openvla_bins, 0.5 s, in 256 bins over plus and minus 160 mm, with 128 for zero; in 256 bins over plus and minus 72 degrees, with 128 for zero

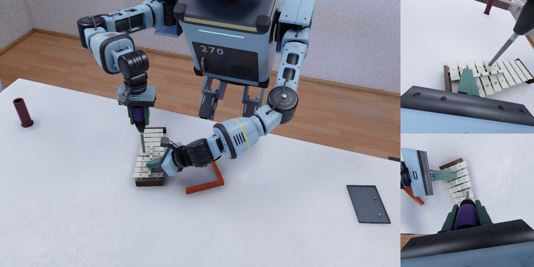R -198 -43 1219, -1 78 63, -100 -5 5, 37. L -167 104 1248, -80 22 56, 32 -63 71, 0. Base. Camera 965, 0 -75 -67

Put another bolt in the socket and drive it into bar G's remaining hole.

128 130 127 128 128 128 3 128 128 128 128 128 128 0 128 128 128
